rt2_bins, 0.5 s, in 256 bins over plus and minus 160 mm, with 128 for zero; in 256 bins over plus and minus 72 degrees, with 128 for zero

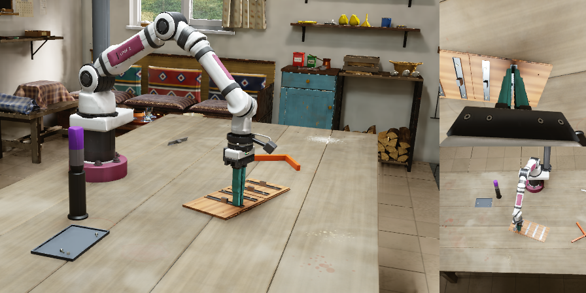R 462 -121 785, 1 0 -100, -31 -95 -1, 5. Camera 752 -1339 1242, -26 93 -25, 96 28 4

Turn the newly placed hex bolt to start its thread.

0 128 128 128 128 128 128 255
